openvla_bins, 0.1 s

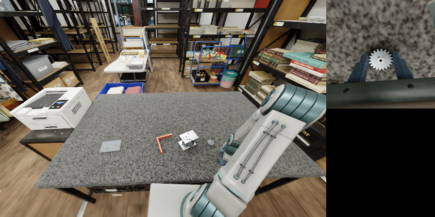R 398 345 733, 0 75 66, -39 60 -69, 43. Base. Camera 765, 0 -75 -66

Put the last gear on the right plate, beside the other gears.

126 119 123 128 125 125 78 128 128 128
